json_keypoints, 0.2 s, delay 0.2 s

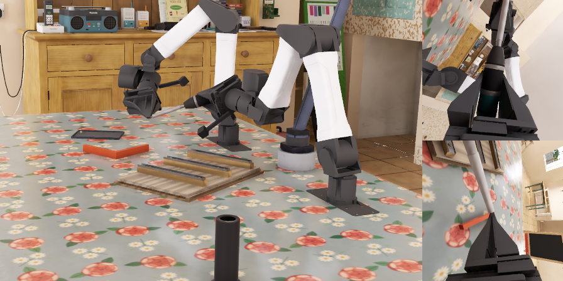R 319 -275 107, 50 72 -48, 48 22 85, 1. L 191 -197 158, 16 -98 9, 45 15 88, 34. Camera 938 1542 473, -40 -89 -22, -92 40 2
{"right": {"points": [259.1, -361.7, 164.1, 313.8, -277.2, 98.0, 324.1, -272.4, 116.1]}, "left": {"points": [171.0, -78.7, 148.1, 202.9, -192.5, 182.2, 178.4, -200.8, 134.4]}}

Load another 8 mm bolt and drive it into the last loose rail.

{"right": {"points": [252.8, -363.8, 148.7, 316.4, -275.2, 97.7, 325.0, -273.0, 116.3]}, "left": {"points": [171.3, -78.5, 148.6, 201.5, -192.9, 178.4, 181.9, -199.7, 139.5]}}
